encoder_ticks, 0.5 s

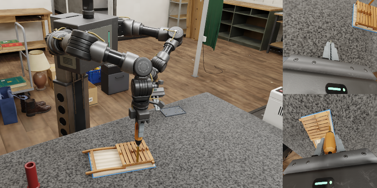R joints 108 32 -126 78 -67 20 -93, 606 -354 196, 0 0 -100, 73 -68 0, 31. L joints 89 21 -126 116 -17 -44 -64, 508 28 96, 50 -48 -72, -69 -72 0, 2. Torso joints 736. Base. Camera 1046 -1163 829, -43 79 -44, 87 50 5
3280,2416,616,2933,1281,2279,993,31,3057,2284,613,3371,1857,1550,1323,2,736,0,0,2048

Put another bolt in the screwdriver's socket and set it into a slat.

3279,2417,615,2933,1282,2279,993,0,2855,2327,643,3202,2301,1946,766,3,733,0,0,2048
